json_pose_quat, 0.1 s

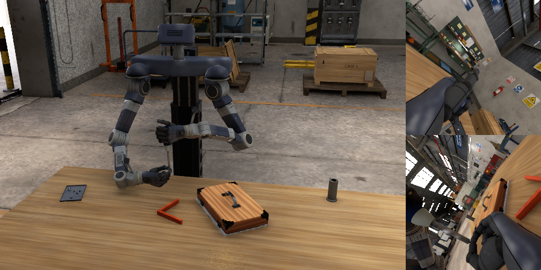R 428 47 116, -69 70 18, 70 71 -3, 0, tips 18 38 106, 19 51 108, 7 45 63, -10 43 56, -22 42 51. L 430 -26 310, -4 -100 4, -100 3 -9, 0, tips 64 -96 79, 22 -42 78, 5 -39 77, -11 -38 75, -29 -48 77. Base. Camera 2122 531 946, -92 -18 -35, -19 98 -1
{"right": {"position": [0.428, 0.047, 0.116], "rotation": [0.714, -0.255, -0.587, -0.283], "gripper": 0.000, "thumb": [0.018, 0.038, 0.106], "index": [0.019, 0.051, 0.108], "middle": [0.007, 0.045, 0.063], "ring": [-0.010, 0.043, 0.056], "little": [-0.022, 0.042, 0.051]}, "left": {"position": [0.430, -0.026, 0.310], "rotation": [0.495, 0.457, -0.520, 0.525], "gripper": 0.000, "thumb": [0.064, -0.096, 0.079], "index": [0.022, -0.042, 0.078], "middle": [0.005, -0.039, 0.077], "ring": [-0.011, -0.038, 0.075], "little": [-0.029, -0.048, 0.077]}, "base": [0.000, 0.000, 0.000]}

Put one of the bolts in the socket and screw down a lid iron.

{"right": {"thumb": [0.019, 0.042, 0.104], "index": [0.020, 0.046, 0.105], "ring": [-0.010, 0.044, 0.056], "little": [-0.021, 0.042, 0.051]}, "left": {"position": [0.430, -0.026, 0.318], "rotation": [0.493, 0.457, -0.523, 0.524], "index": [0.022, -0.043, 0.072], "middle": [0.005, -0.040, 0.070], "ring": [-0.011, -0.039, 0.070], "little": [-0.029, -0.047, 0.075]}}
